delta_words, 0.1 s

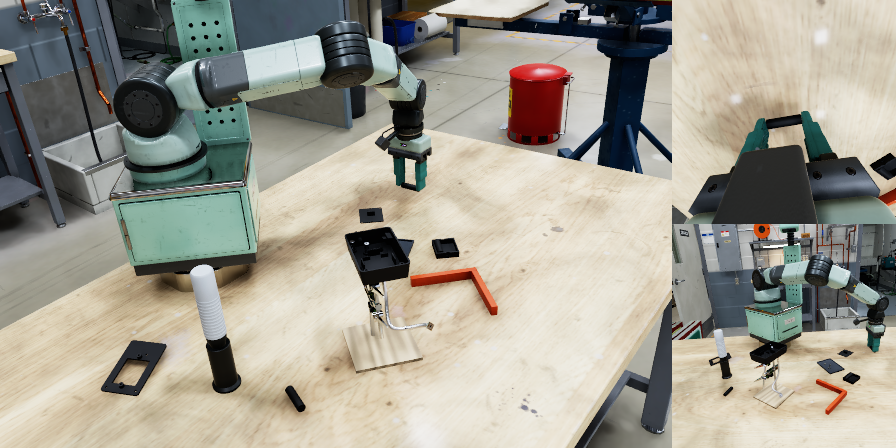R 126 683 1405, 0 100 0, 78 0 -63, 48. Camera 727, -4 49 87, 100 9 0

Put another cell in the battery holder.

R right 4 up 17 near 15 ccw 8 tipleft 1 close 3
